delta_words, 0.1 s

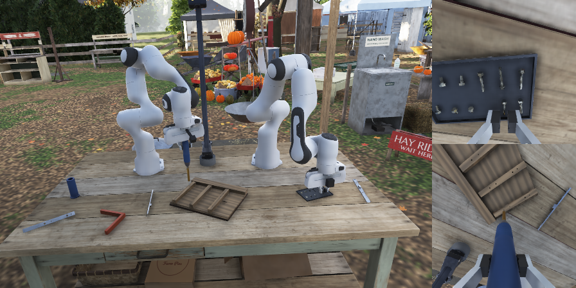R -178 541 1313, 0 100 0, -86 0 -51, 32. L 487 772 1228, 0 100 0, 97 0 24, 9. Camera 798, -2 38 93, 100 5 0

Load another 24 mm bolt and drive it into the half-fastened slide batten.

R down 2 tipaway 0 close 32 L down 5 tipaway 0 open 1
